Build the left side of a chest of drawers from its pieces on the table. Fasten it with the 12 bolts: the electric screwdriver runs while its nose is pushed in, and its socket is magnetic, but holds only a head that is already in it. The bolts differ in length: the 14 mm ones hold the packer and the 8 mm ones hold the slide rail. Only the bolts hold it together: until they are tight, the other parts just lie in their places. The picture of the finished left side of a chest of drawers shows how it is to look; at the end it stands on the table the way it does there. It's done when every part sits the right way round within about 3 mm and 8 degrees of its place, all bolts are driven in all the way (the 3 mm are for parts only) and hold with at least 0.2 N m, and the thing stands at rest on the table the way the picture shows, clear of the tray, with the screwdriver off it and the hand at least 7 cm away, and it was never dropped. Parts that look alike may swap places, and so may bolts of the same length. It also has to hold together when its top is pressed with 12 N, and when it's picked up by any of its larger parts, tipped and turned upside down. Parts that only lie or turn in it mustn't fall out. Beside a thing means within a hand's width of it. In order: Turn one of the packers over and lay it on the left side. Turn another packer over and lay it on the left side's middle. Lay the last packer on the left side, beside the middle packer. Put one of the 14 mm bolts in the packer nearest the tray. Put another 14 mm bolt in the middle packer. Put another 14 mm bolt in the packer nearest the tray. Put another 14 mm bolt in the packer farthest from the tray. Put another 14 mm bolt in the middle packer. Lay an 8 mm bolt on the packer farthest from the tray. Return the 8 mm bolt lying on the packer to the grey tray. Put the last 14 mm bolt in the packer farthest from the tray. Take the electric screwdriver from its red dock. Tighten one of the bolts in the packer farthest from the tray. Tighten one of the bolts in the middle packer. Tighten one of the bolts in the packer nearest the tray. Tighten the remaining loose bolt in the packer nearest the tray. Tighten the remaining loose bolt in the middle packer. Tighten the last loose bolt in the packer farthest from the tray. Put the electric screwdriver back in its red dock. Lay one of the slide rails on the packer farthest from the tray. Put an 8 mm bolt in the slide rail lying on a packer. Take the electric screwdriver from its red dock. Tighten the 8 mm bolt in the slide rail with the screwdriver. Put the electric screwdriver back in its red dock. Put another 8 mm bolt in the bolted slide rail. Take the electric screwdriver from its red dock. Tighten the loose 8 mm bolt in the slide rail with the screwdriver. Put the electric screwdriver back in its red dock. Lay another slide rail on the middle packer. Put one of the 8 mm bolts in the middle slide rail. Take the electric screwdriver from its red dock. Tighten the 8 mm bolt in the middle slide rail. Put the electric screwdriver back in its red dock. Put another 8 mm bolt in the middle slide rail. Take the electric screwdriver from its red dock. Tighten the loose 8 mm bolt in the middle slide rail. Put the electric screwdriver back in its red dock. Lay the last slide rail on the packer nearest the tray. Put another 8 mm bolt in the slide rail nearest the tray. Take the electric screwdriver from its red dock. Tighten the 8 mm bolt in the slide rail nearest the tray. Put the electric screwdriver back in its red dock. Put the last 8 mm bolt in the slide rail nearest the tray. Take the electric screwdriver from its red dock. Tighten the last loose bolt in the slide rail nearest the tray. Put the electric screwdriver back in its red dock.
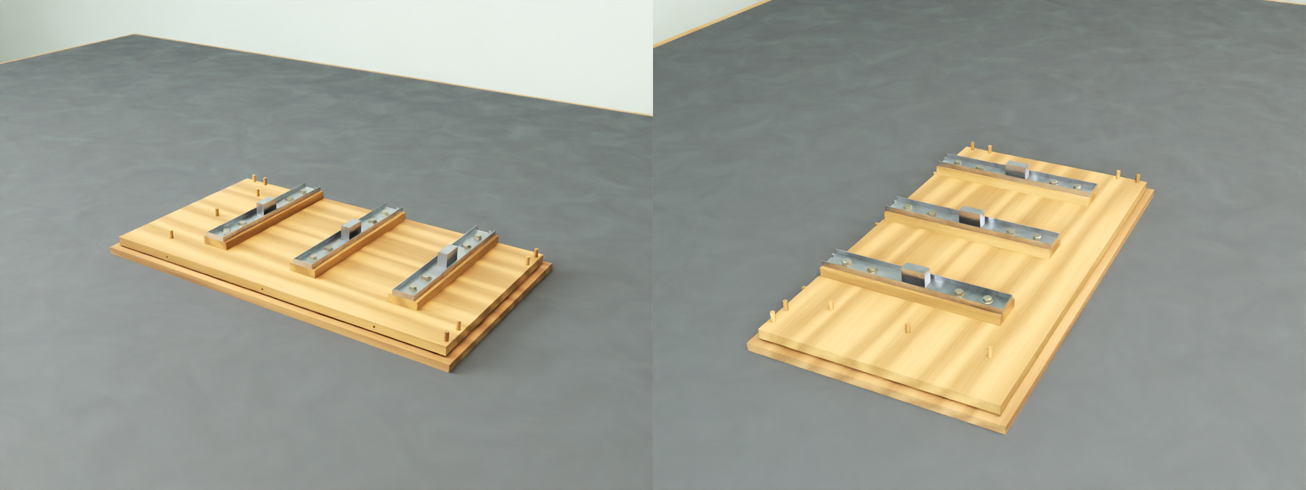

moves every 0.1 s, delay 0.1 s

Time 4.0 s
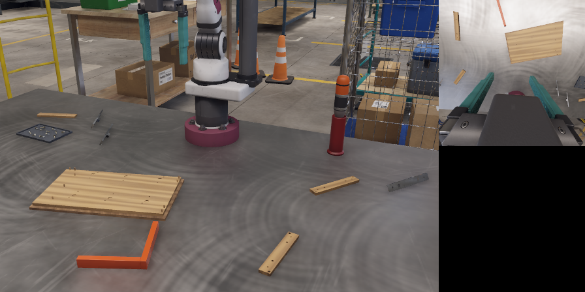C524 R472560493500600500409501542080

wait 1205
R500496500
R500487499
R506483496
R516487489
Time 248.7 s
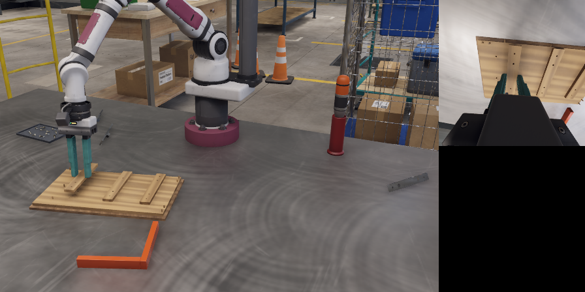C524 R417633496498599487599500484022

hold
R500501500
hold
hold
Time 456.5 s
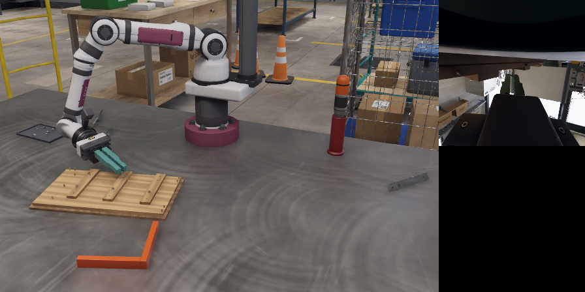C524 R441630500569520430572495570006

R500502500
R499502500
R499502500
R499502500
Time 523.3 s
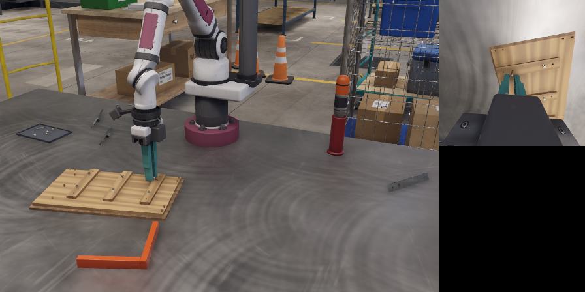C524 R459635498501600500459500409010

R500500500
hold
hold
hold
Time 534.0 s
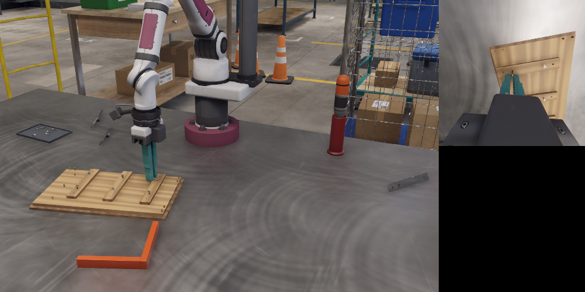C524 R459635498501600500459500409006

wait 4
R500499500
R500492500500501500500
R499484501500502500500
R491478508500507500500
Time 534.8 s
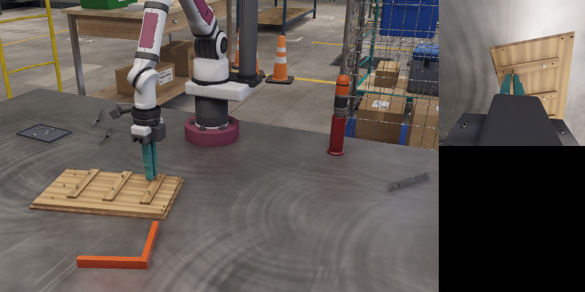C524 R459633498500600500458500409006

R481475518500512500500
R473480526501516500500
R468488532501519501500
R465493535501522501500
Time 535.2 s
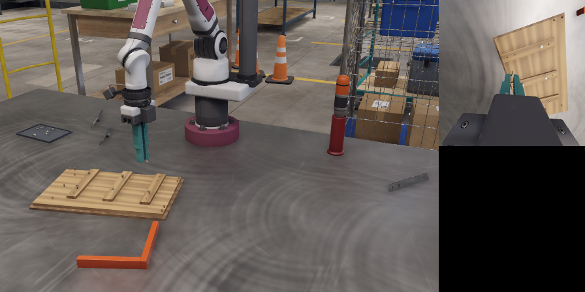C524 R448623509501600498439499421006

R463496536501523501500
R461498537501525501500
R461499538501526501500
R462500537502527501500
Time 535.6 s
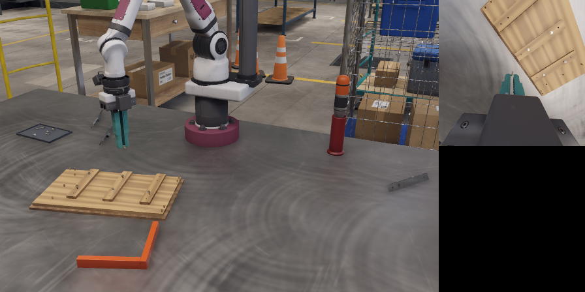C524 R434622522501600498417499444006

R463501535502528501500
R464501535501528501500
R465502537501528501500
R465504538501529501500
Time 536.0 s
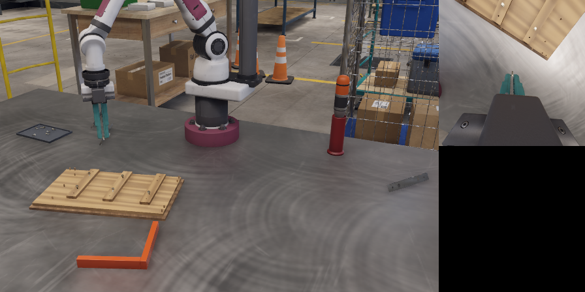C524 R418622537500600498402500482006

R465504539501529501500
R464503538501528501500
R463502537501528501500
R463504537501527501500
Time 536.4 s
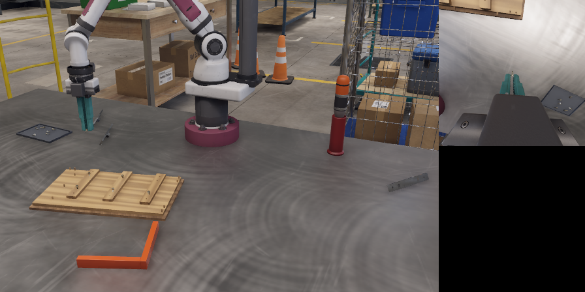C524 R403623554500600498403500524006

R463507538500527501500
R462508538500525501500
R462509538501524501500
R464512537501523501500
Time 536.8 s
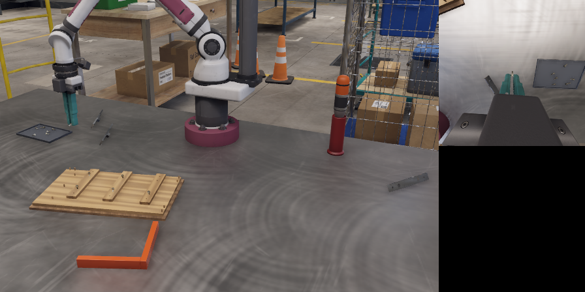C524 R387626570499600497419501558006

R467516535500521501500
R473521527500517501500
R479525519500513501500
R488522510501508501500
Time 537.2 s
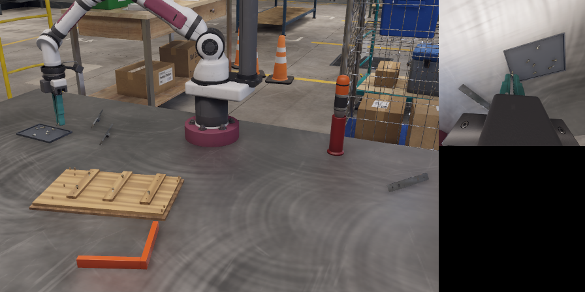C524 R375633583499600497438502579006

R496516504
R500511500500501501500
R500507500
R500503500
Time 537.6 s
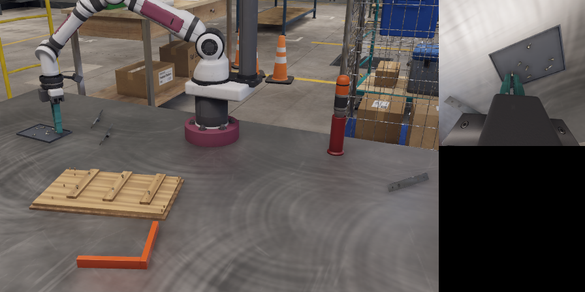C524 R373639584498600498443501582006

hold
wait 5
R500500500500500500515
R500500500500500500504
hold
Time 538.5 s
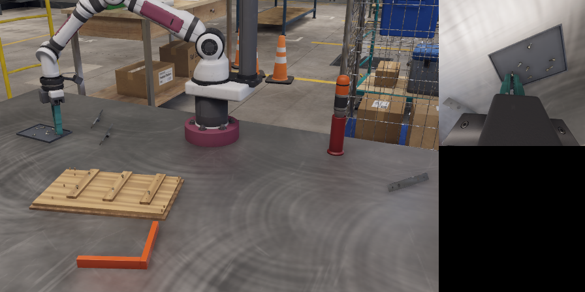C524 R373640584498600498443501582017

hold
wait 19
R500499500
R499492500
R497484501500502500500
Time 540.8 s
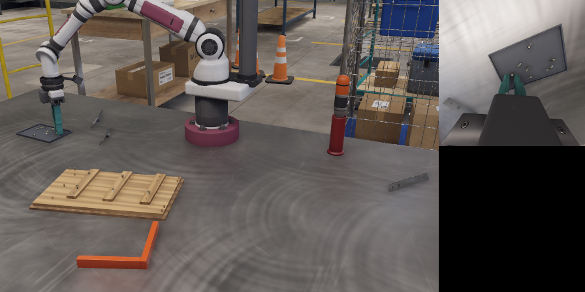C524 R373639584498600498443501582010

R492480505501511499500
R486480510502522499500
R485485513503532499500
R485491514504538499500
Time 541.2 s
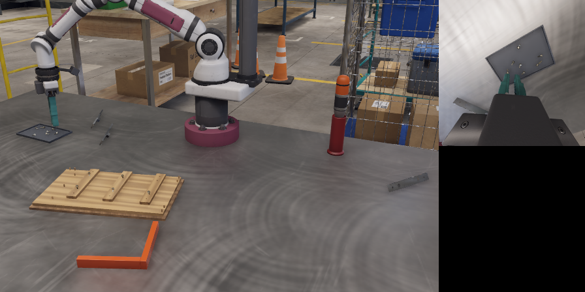C524 R368630588499600501469499595010

R484496514505540499500
R483499513505538500500
R483506512504530500500
R485513511503520501500
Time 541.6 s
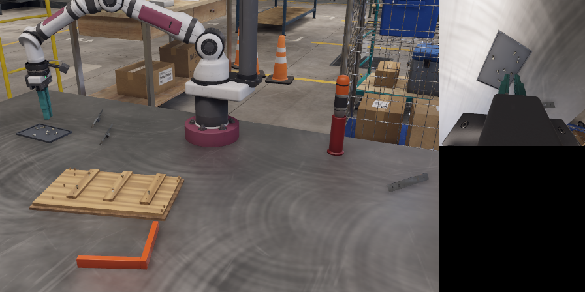C524 R362629593502600507518493598010

R491515507501510501500
R497514503
R499510501
R499505500
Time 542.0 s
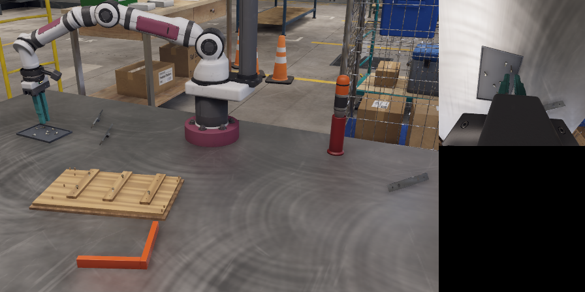C524 R358636596503600508532492595010

R499502500
hold
hold
hold
hold
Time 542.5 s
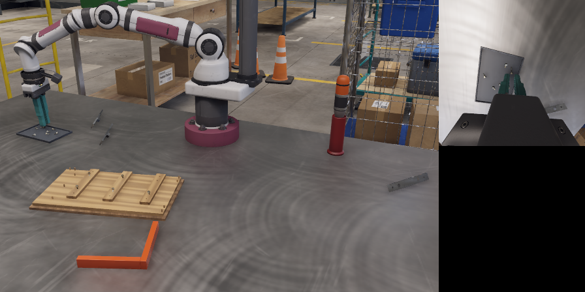C524 R358636596502600508531492595010

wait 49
R500500500500496500500
R499501500500492500500
R499501501500491500500
R499501501500493500500
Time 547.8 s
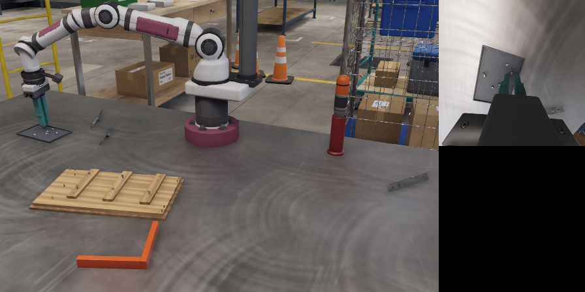C524 R358637596502600508523492597010

R500502500
R500503499
R500503500
R501504500
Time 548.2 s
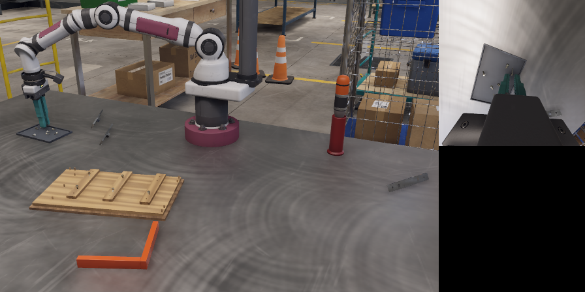C524 R358638596502600508520492598010

R501504500
hold
R501502500
R501502501500500500490
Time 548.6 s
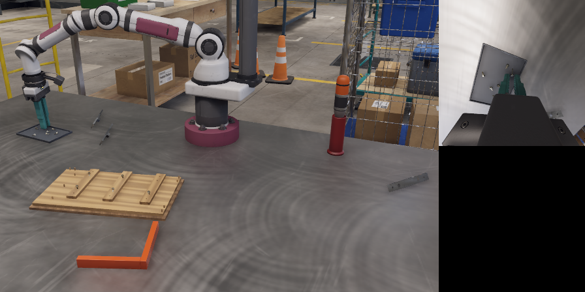C524 R358639596502600508520492598010

hold
hold
hold
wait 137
R500496500
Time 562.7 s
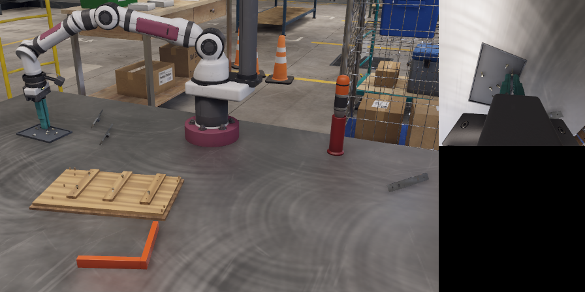C524 R358639596502600508520492598006

R500487500
R504477496499500499500
R510469488498501496500
R520468479497501493500
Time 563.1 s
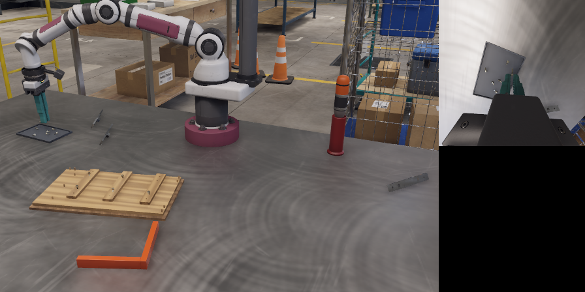C524 R361628593504600506520493598006

R531474470496502490500
R538482464494503488500
R542489462494503486500
R544493461493503485500
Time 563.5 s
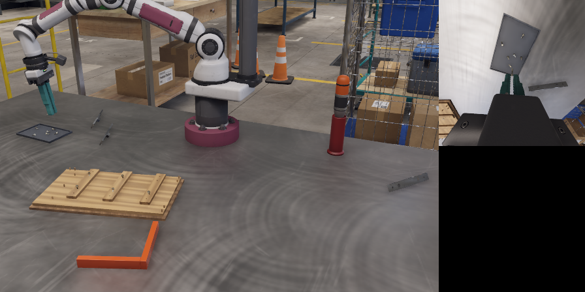C524 R375622580518598499523496597006

R544494460493503485500
R544495459493503485500
R544496460493503484500
R543496461492503483500
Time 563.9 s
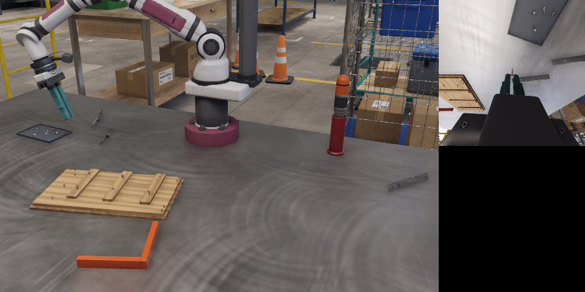C524 R394620563538592489527500596006

R544495461492503483500
R545494460493504483500
R544494460493504482500
R542494460493503482500
